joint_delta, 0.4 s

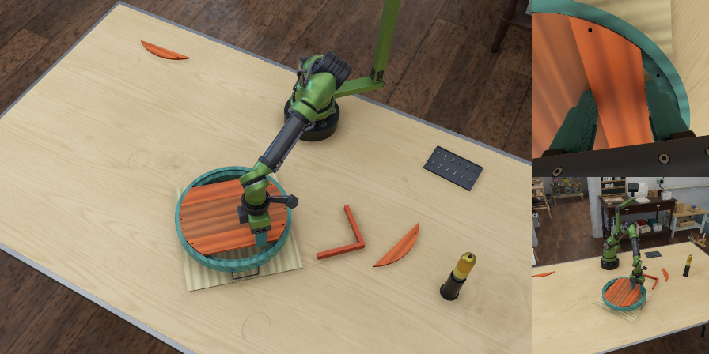R joints 8 41 -42 90 13 71 15, 386 -277 92, 5 1 -100, 100 -6 5, 52. Camera 1132 -463 1468, -54 15 -83, 28 96 -1

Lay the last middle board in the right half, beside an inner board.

R498507497492492504505487
